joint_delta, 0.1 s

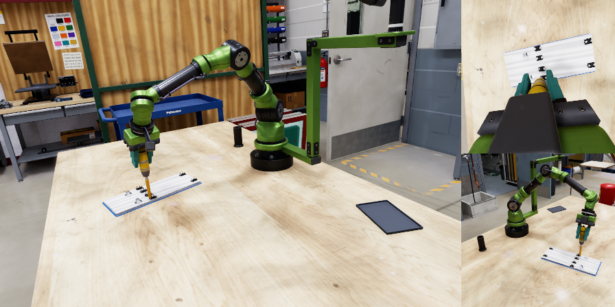R joints -36 41 -34 79 -27 76 68, 500 33 142, 8 -44 -90, -98 -22 2, 34. Camera 621 1013 473, -38 -86 -33, -90 43 -8

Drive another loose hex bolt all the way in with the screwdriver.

R505498503502507496497466
